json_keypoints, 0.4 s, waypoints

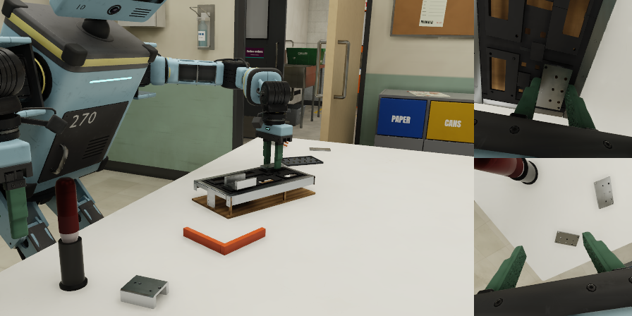R 408 -548 168, -1 1 -100, 95 -30 -1, 82. L 554 244 78, 0 -1 -100, -87 49 0, 36. Base. Camera 945 -961 422, -37 89 -25, 92 39 2
{"right": {"points": [409.1, -548.9, 288.4, 359.7, -532.8, 168.8, 457.1, -563.3, 168.0]}, "left": {"points": [554.1, 245.2, 198.0, 529.4, 257.7, 78.0, 578.1, 230.6, 78.1]}, "base": [0.0, 0.0, 0.000]}

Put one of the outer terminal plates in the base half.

{"right": {"points": [407.3, -603.9, 229.5, 364.8, -574.8, 109.7, 448.6, -632.9, 109.2]}, "left": {"points": [554.1, 245.3, 198.3, 533.7, 255.4, 78.3, 573.6, 233.2, 78.3]}}
